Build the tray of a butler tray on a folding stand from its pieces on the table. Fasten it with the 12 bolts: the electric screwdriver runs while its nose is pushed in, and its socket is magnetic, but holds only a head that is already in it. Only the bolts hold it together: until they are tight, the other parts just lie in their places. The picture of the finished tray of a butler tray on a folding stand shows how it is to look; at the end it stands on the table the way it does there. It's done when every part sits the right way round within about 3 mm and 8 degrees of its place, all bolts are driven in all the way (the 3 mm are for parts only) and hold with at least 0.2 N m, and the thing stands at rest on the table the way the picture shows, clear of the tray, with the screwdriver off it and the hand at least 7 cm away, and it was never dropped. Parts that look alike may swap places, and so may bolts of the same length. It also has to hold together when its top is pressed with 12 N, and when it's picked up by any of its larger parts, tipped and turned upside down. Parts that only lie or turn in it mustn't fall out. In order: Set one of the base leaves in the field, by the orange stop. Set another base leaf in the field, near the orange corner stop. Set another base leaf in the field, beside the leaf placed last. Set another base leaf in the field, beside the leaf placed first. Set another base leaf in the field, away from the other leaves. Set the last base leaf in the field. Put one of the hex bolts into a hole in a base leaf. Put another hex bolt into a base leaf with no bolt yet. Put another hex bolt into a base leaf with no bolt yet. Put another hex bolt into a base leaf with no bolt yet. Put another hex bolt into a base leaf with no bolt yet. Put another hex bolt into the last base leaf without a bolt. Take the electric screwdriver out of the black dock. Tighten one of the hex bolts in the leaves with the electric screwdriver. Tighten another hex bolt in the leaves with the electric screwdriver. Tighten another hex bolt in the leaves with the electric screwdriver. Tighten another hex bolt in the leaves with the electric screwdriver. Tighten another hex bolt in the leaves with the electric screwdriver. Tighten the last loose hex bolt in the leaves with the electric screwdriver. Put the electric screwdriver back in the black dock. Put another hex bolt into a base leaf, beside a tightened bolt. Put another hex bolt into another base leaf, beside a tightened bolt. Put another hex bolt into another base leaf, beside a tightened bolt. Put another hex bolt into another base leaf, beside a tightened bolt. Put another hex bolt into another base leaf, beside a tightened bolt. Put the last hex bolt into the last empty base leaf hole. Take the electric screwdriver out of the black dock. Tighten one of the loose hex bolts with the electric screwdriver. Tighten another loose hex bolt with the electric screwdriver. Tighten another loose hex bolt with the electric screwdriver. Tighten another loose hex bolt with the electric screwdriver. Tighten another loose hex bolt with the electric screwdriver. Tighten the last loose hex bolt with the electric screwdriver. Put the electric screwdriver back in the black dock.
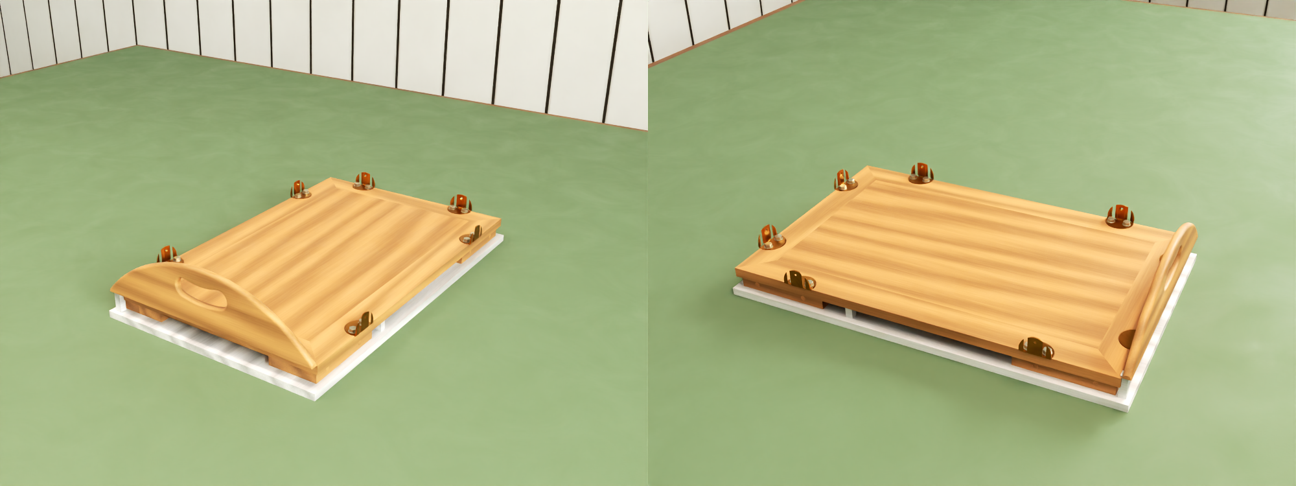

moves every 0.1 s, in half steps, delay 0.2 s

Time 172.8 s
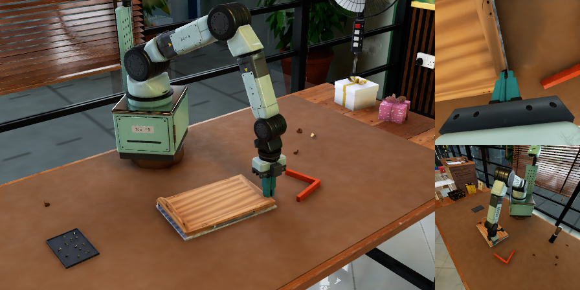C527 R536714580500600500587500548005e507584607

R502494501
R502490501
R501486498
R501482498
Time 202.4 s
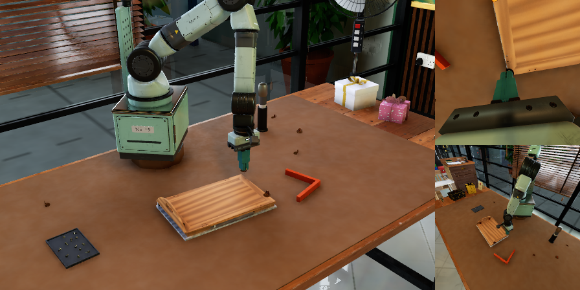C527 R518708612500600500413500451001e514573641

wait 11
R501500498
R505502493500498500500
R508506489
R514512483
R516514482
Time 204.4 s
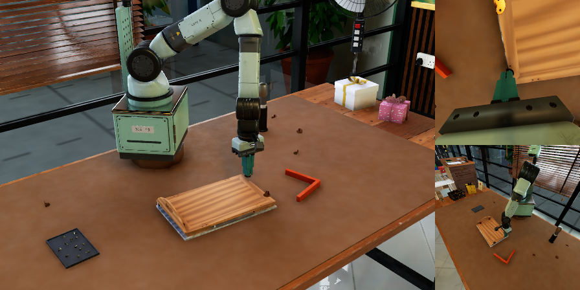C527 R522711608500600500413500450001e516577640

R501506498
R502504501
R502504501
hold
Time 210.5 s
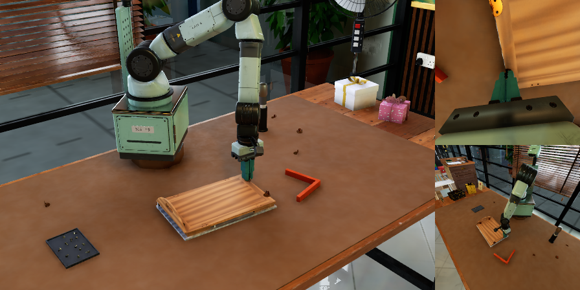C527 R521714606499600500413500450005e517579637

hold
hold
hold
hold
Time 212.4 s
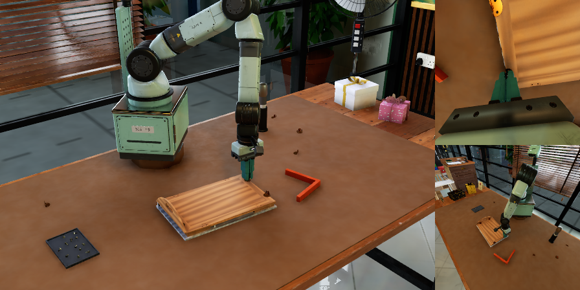C527 R521714607500600500413500450005e517579637

R499482502
R496478509
R490478517
R488484521
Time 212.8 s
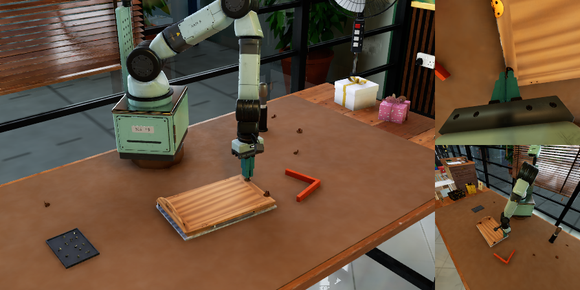C527 R521711607500600500413500450005e516577639

R487488522
R491492516
R496494509
hold
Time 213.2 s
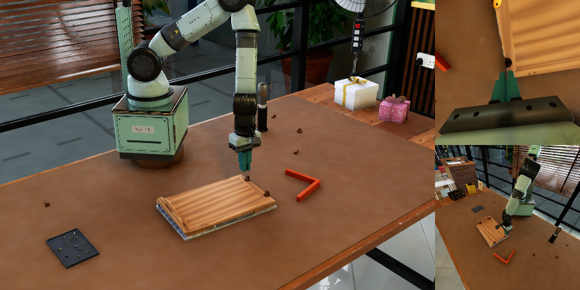C527 R519707611500600500413500450005e514573641

hold
R500500500
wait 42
R500496500
R500492500
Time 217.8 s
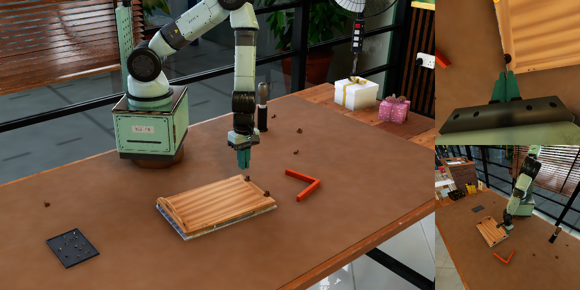C527 R518707612500600500413500450005e513572642

R500486500
R500482500
R510478503
R527478507500502500508
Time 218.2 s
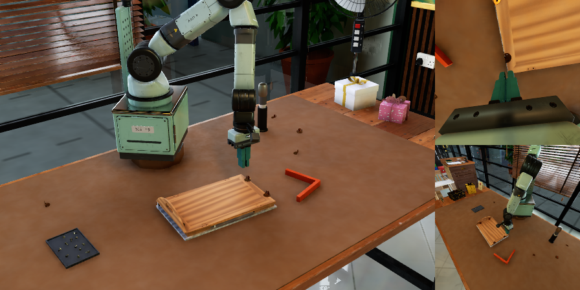C527 R518704612500600500413500450005e512570644

R550488523500510500500
R567502543500518500500
R567512565500524500500
R557514578500532500500
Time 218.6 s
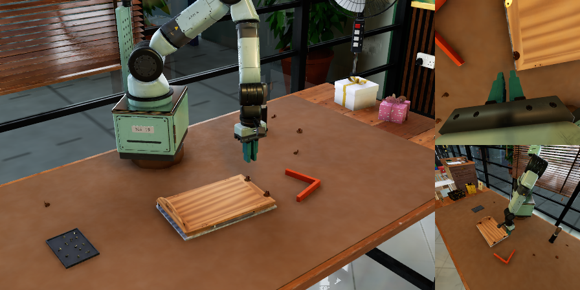C527 R526701615500600500411500454013e512570650

R555514581500536500500
R556514577500538500500
R557510568498540499500
R558510566498540499500
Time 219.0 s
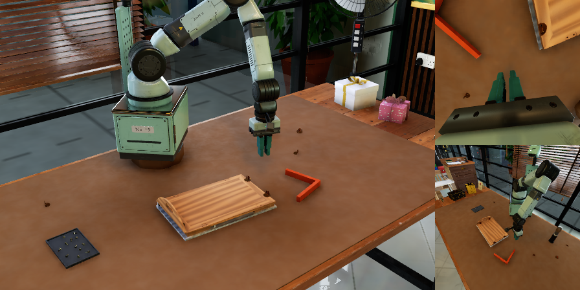C527 R538704631499600500403499475013e515576667

R560510565501540498500
R559510562501540498500
R562510561500540500500
R567510568500538500500
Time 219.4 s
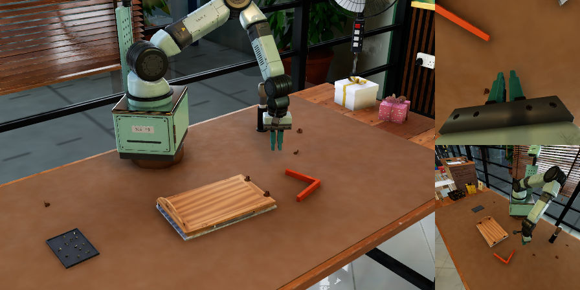C527 R550706645500600500400500504013e516584682

R571510573500534500500
R571508573501530498500
R564508568501524498500
R557508558500516500500
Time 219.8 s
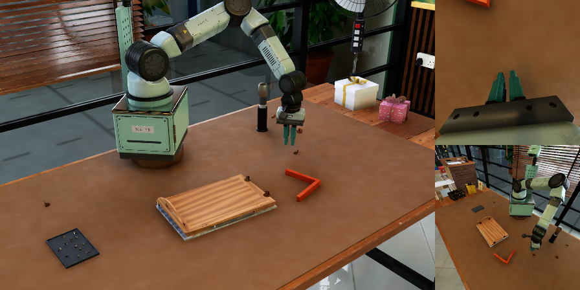C527 R566708661499600500405500532013e515596695

R537514534500508500500
R515518506
R500520493
R497514490
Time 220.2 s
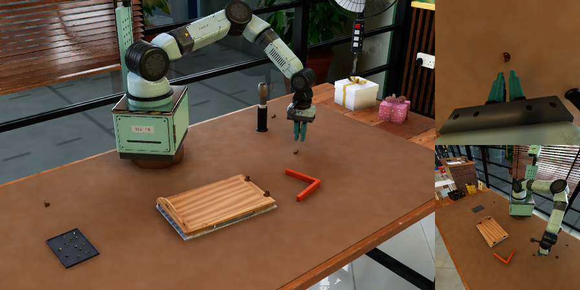C527 R574710668499600500408499539013e516602698

R497508493
hold
hold
hold
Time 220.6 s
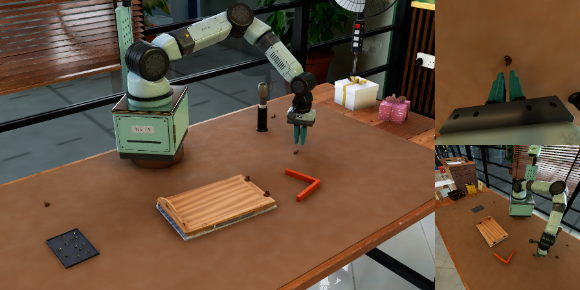C527 R574713667500600500408500539013e517604697

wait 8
R500502497
R497504493500502500500
R493508485
R490512480500502500500
R489516477500502500500
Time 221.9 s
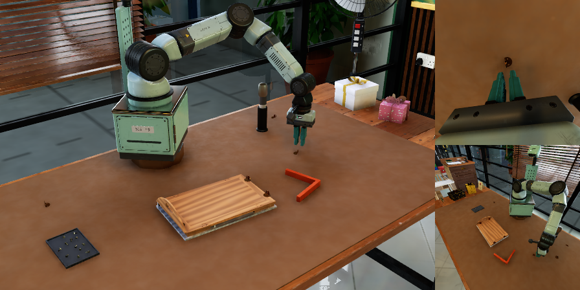C527 R573714666500600500408500540013e517604697

R492518484500502500500
R496516492500502500500
R500512497
R500508500
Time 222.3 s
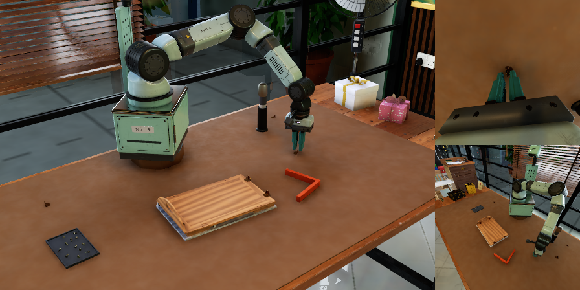C527 R571717662500600500409500541013e518605695

R500506500
R500504500
hold
R502502501
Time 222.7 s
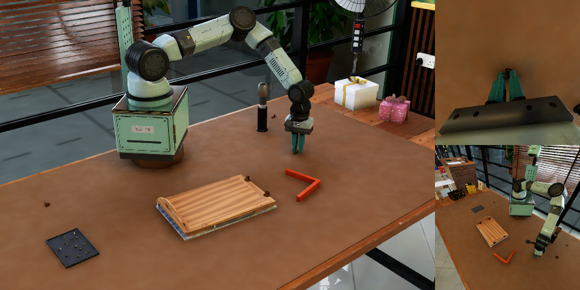C527 R571719662500600500409500541013e519606695

hold
R500502500500500500487
hold
hold
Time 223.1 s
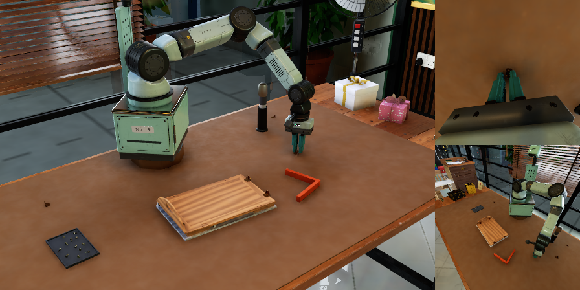C527 R571719662500600500409500541013e519607695

hold
hold
hold
hold
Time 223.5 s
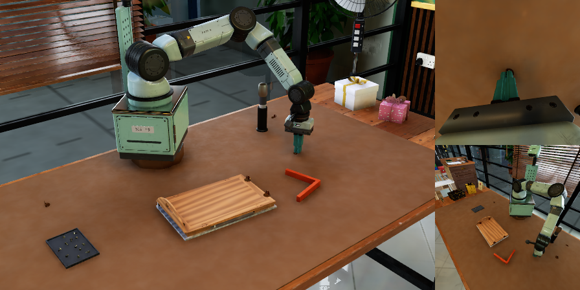C527 R571719662500600500409500541000e519607695

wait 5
R500498500
R502494501
R502488501
R500482500
R490480493
R478482482500496500500
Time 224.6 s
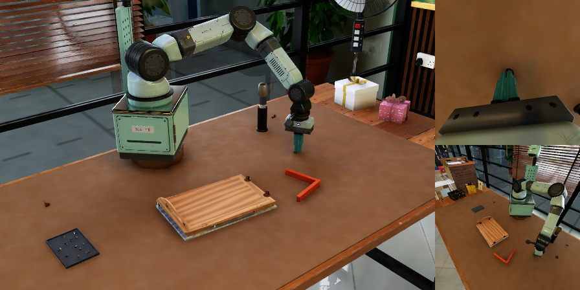C527 R572718662500600500409500541000e519606695

R462484470500490500500
R450488460500482500500
R444494455500476500500
R443496452500468500500
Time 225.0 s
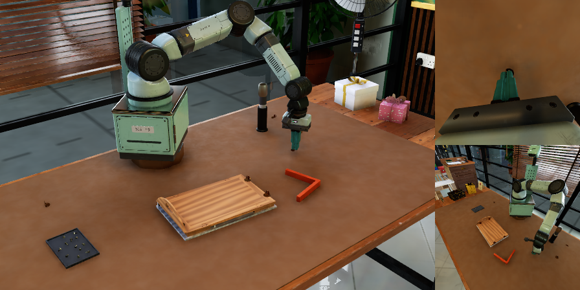C527 R567714659500600500408500538000e518601694

R448496456499464502500
R450496460499462502500
R455496463500462500500
R461494465500462500500
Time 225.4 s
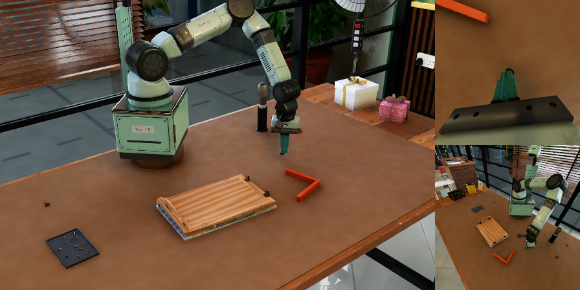C527 R556713649500600500402500517000e518593688

R463494466500462500500
R462496468500460500500
R463496469499462502500
R469496468499462502500
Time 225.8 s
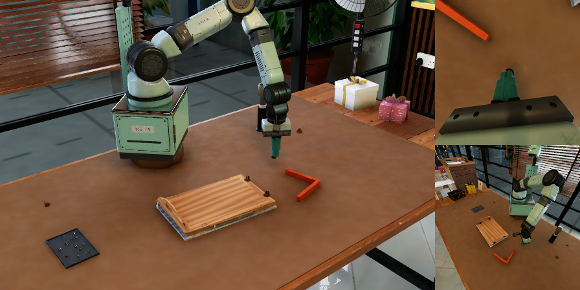C527 R547712642500600500401500490000e518586679

R469496468500460500500
R473496469500462500500
R474496467500462500500
R476496468500462500500
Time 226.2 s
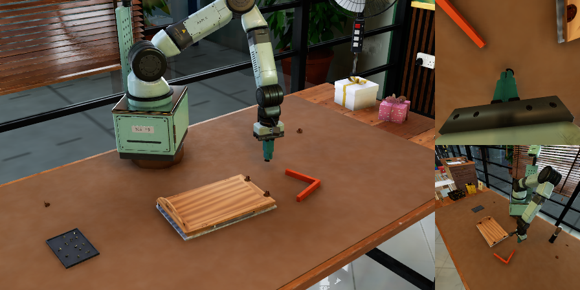C527 R540711635500600500407500462000e518582670

R476496465500462500500
R477494467500462500500
R480494466500462500500
R483494466500462500500
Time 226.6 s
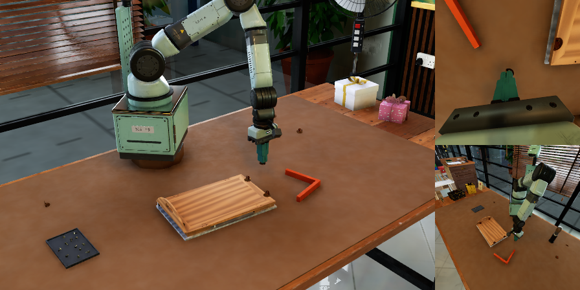C527 R535710629500600500422500438000e518578660

R483494461500462500500e492488450
R485494462500462500500
R485494462499460502500
R486496465502460501500
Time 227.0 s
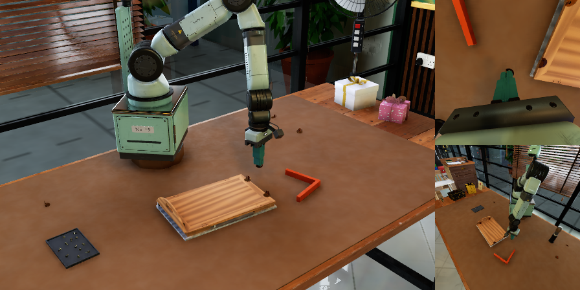C527 R531709621500600500441500419000e516575650

R485496462500462500500
R483496461500464500500
R481494462500462500500
R477494459500462500500
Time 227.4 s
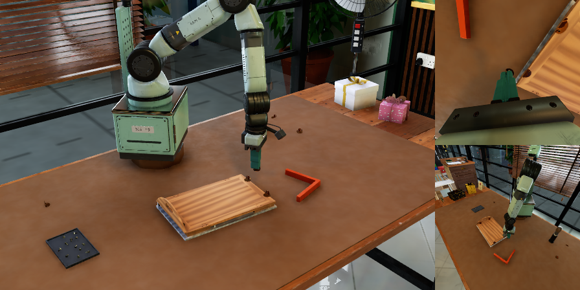C527 R528708613500600500467500406000e514574641

R475496460500462500500
R472496463500462500500
R468496462500462500500
R463494466500462500500
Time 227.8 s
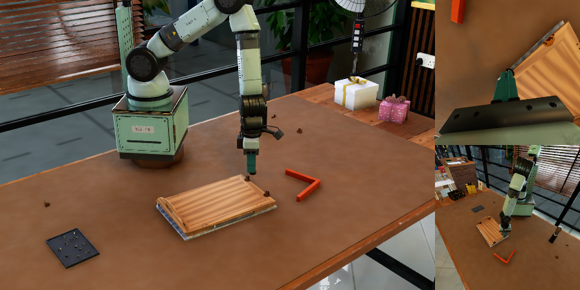C527 R523707605500600500494500400000e511572631

R453494474500462500500
R441492483500462500500
R436492496500464500500
R430494509500466500500
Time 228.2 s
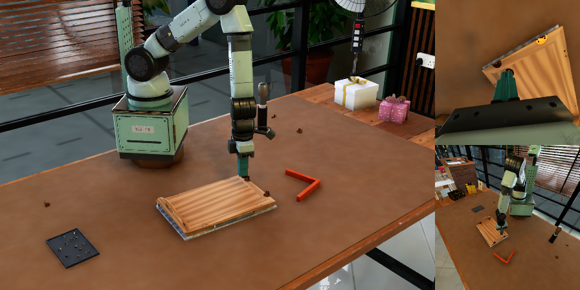C527 R515706598500600500522500403000e504569620

R432496520500474500500
R434500527500482500500
R455506525500490500500
R482514519
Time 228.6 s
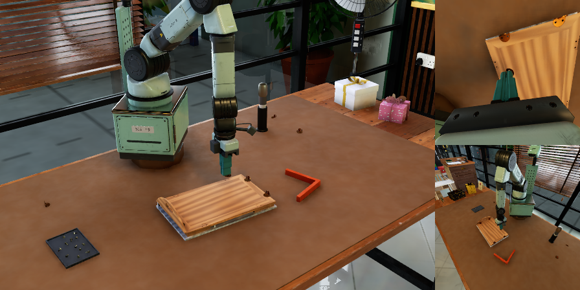C527 R501705599500600500545500411000e493565609

R502516511
R510514507502500501500
R508508503
hold
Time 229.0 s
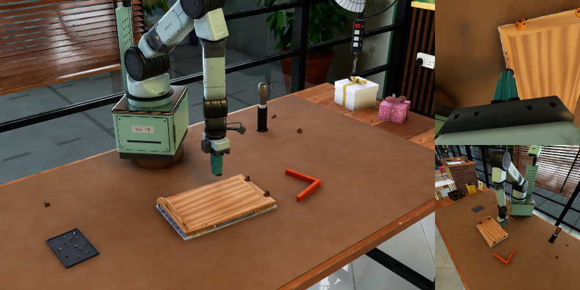C527 R496707604500600500549500413000e490567603

hold
R500500500
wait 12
R503502502
R507504507
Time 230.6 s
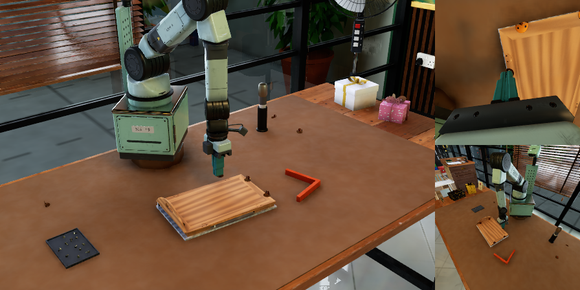C527 R497708604500600500549500413000e491568603

R515508513
R519510518500498500500
R519514518
R513514512
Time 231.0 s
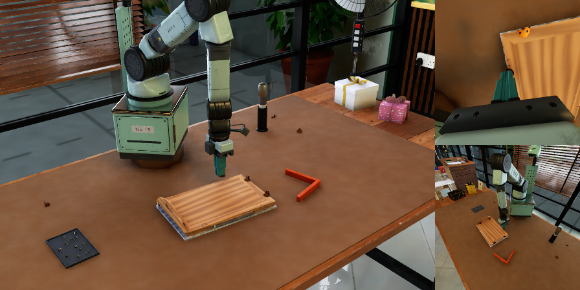C527 R499709606500600500549500413000e492569604

R507512507
R504512505
R500510503
hold
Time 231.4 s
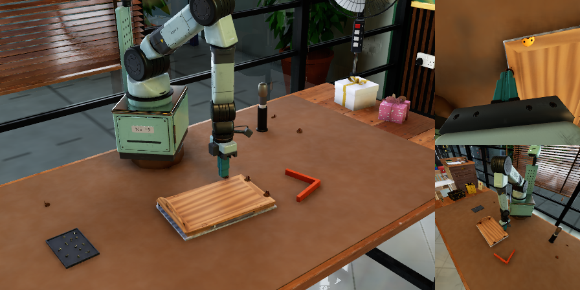C527 R501712608500600500550500413000e496572604

R498504499
hold
hold
R500502500
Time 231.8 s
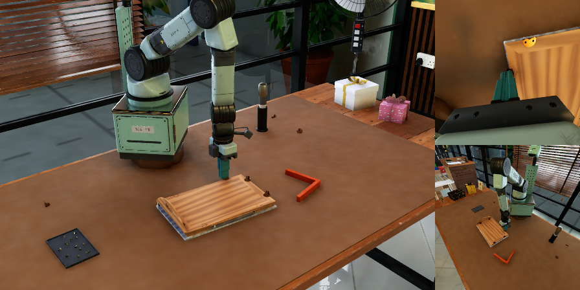C527 R501713608500600500550500413000e496573603

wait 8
R500502500
R500504500
hold
hold
hold
hold
R501504498
R502504497
R503504495
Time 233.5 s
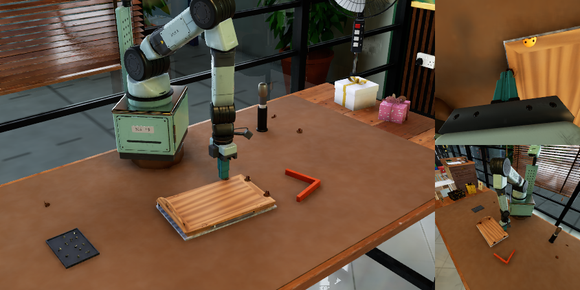C527 R501713608500600500550500413000e496573602

hold
R503504492498500499500
hold
hold
